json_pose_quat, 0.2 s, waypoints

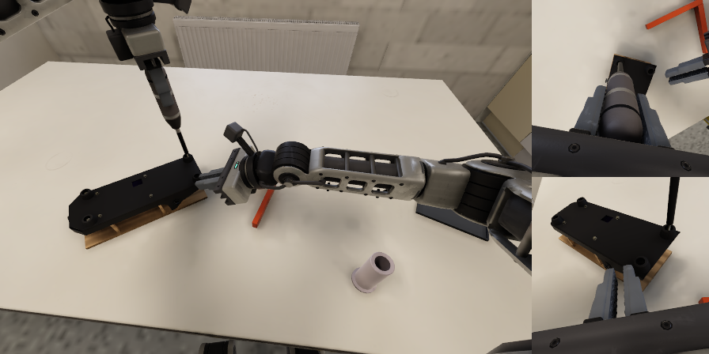R 439 92 98, 30 82 -48, 94 -34 0, 9. L 544 147 246, 1 -2 -100, -91 -42 0, 35. Base. Head -6 50. Camera 117 -8 483, 64 -7 -77, -10 -99 0
{"right": {"position": [0.439, 0.092, 0.098], "rotation": [0.291, -0.703, -0.497, -0.417], "gripper": 0.009}, "left": {"position": [0.544, 0.147, 0.246], "rotation": [0.006, 0.842, -0.539, 0.007], "gripper": 0.035}, "base": [0.000, 0.000, 0.000], "head": [-0.104, 0.873]}

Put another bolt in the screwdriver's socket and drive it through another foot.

{"right": {"rotation": [0.292, -0.701, -0.501, -0.415], "gripper": 0.010}, "left": {"position": [0.544, 0.147, 0.240], "rotation": [0.009, 0.842, -0.539, 0.010], "gripper": 0.025}, "base": [0.000, 0.000, -0.001]}
